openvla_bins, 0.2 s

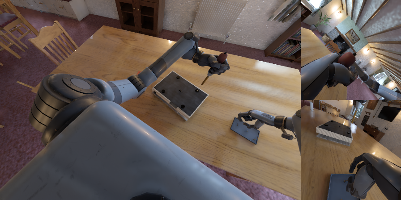R 552 135 617, -22 54 81, -42 -81 42, 2, tips 17 33 107, 25 60 109, 6 44 75, -13 41 67. L 320 -118 450, 9 87 -48, -100 9 -3, 0, tips 38 -57 105, 24 -36 71, 6 -35 70, -12 -31 65. Base. Head 35 62. Camera 651, 0 -47 -88

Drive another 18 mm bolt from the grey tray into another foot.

128 132 133 128 127 123 6 128 128 128 128 128 128 128 128 128 128 128 128 128 128 128 128 128 128 0 128 128 128 128 128 128 128 128 128 128 128 128 128 128 128 128 128
